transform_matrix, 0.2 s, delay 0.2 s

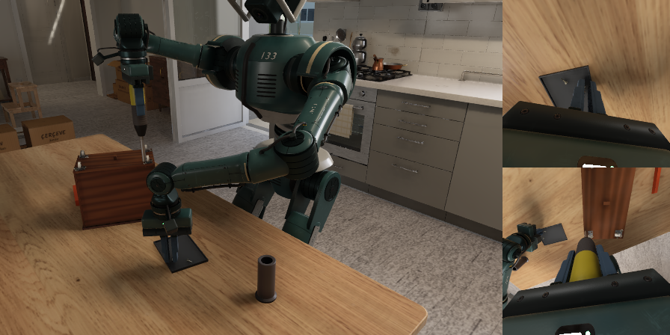R 436 -116 340, 1 1 -100, -23 -97 -1, 37. L 507 125 28, -1 0 -100, 79 -61 0, 8. Base. Camera 881 823 577, -62 -68 -38, -74 67 1
right matrix: 0.973 -0.233 0.009 0.436 -0.233 -0.973 0.008 -0.116 0.007 -0.009 -1.000 0.340; gripper: 0.037
left matrix: 0.612 0.791 -0.007 0.507 0.791 -0.612 -0.001 0.125 -0.005 -0.005 -1.000 0.028; gripper: 0.008
base: 0.000 0.000 0.000

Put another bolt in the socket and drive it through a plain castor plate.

right matrix: 0.973 -0.232 0.008 0.436 -0.232 -0.973 -0.002 -0.117 0.008 0.000 -1.000 0.336; gripper: 0.001
left matrix: 0.612 0.791 -0.008 0.507 0.791 -0.612 -0.001 0.124 -0.005 -0.005 -1.000 0.028; gripper: 0.009
